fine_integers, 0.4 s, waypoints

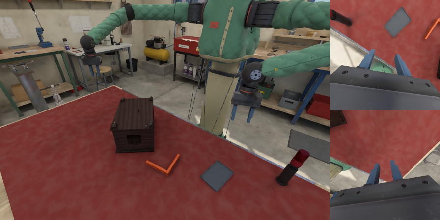R 800 -586 1042, 0 0 -100, 70 -71 0, 30. L 612 368 1012, 19 10 -98, 39 -92 -2, 56. Base. Camera 1266 454 1434, -63 -53 -56, -65 76 1
80045,-58586,104177,-29035,-11969,-19,3009,61226,36826,101205,-30074,-6020,-3188,5631,0,0,0

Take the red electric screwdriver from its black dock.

80026,-58526,104208,-29019,-11964,-4,3009,59908,53719,101511,-30651,-5654,-1255,5631,-4,4,0
